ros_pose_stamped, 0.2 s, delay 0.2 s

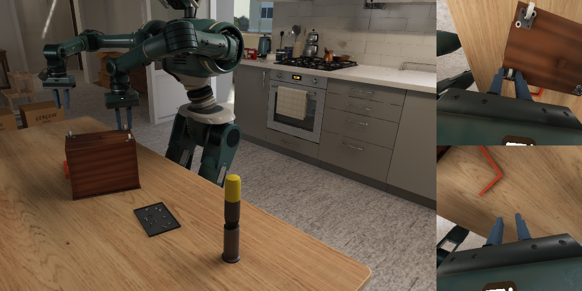R 483 -264 225, 1 -1 -100, 76 -65 1, 26. L 388 68 201, 0 1 -100, 95 -31 0, 24. Base. Camera 895 1104 577, -63 -68 -38, -73 68 1
right_pose: {position: {x: 0.4830, y: -0.2642, z: 0.2253}, orientation: {x: 0.909, y: 0.416, z: 0.003, w: 0.005}}
right_gripper: {position: 0.0262}
left_pose: {position: {x: 0.3877, y: 0.0680, z: 0.2009}, orientation: {x: -0.810, y: -0.587, z: -0.001, w: 0.003}}
left_gripper: {position: 0.0242}
base: {forward: 0.0000, left: 0.0000, turn_left: 0.000}

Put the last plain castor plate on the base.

left_pose: {position: {x: 0.3880, y: 0.0688, z: 0.2147}, orientation: {x: -0.810, y: -0.587, z: -0.001, w: 0.003}}
base: {forward: 0.0000, left: 0.0001, turn_left: 0.000}
